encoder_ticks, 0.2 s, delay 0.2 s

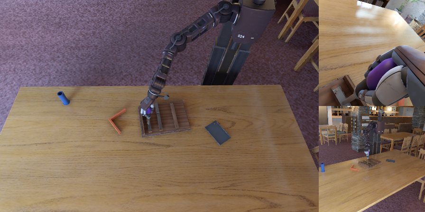R joints 66 50 -83 43 65 -36 51, 613 -476 171, 12 11 -99, 75 -66 2, 21, tips 13 22 104, 19 53 104, 6 57 105, -8 36 47, -18 35 43. Torso joints 765. Base. Camera 1162 -314 1180, -52 -9 -85, -21 98 2
2797,2616,1100,2533,2793,1639,2629,21,13,22,104,19,53,104,6,57,105,-8,36,47,-18,35,43,765,0,0,2048

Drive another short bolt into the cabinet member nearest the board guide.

2797,2611,1104,2524,2797,1642,2618,5,16,52,92,18,44,101,5,43,99,-8,35,47,-18,36,43,765,0,0,2048
